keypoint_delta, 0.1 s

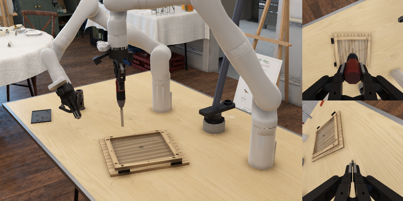R -349 733 1671, 45 71 -55, -86 51 -6, 2. L -127 511 1448, 1 100 -1, -25 1 97, 32. Camera 821, -1 37 93, 100 2 0

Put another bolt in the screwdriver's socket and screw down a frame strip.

R530509474510476484518471478 L500499500502500490497500509
